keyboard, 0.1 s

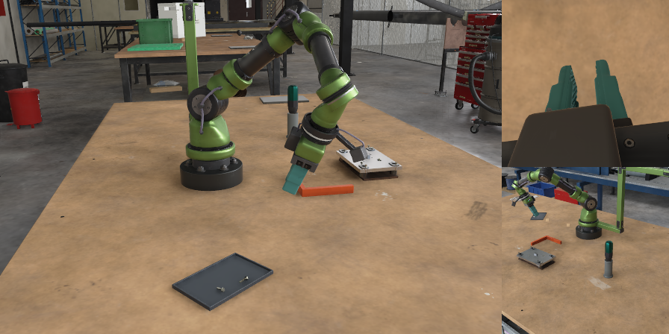R 77 334 899, -33 89 32, 25 -25 93, 22. Camera 1199, -1 32 95, 100 2 0

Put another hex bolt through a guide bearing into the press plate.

> a12 f2 s20 k1 e2
